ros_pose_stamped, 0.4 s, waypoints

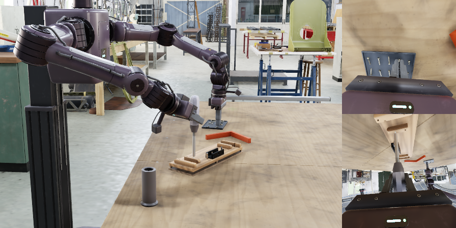R 499 -266 930, 56 66 -51, -76 65 0, 29. L 576 296 781, -1 0 -100, -22 -97 0, 2. Base. Camera 561 -1653 1265, -10 97 -22, 99 10 0
right_pose: {position: {x: 0.4992, y: -0.2656, z: 0.9296}, orientation: {x: -0.365, y: 0.787, z: 0.210, w: 0.451}}
right_gripper: {position: 0.0292}
left_pose: {position: {x: 0.5763, y: 0.2964, z: 0.7814}, orientation: {x: 0.994, y: -0.112, z: -0.003, w: 0.001}}
left_gripper: {position: 0.0017}
base: {forward: 0.0000, left: 0.0000, turn_left: 0.000}

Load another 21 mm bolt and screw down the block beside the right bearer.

right_pose: {position: {x: 0.4953, y: -0.2669, z: 0.9222}, orientation: {x: -0.365, y: 0.788, z: 0.210, w: 0.449}}
right_gripper: {position: 0.0000}
left_pose: {position: {x: 0.5696, y: 0.2531, z: 0.8206}, orientation: {x: 0.980, y: -0.166, z: 0.082, w: 0.076}}
left_gripper: {position: 0.0000}
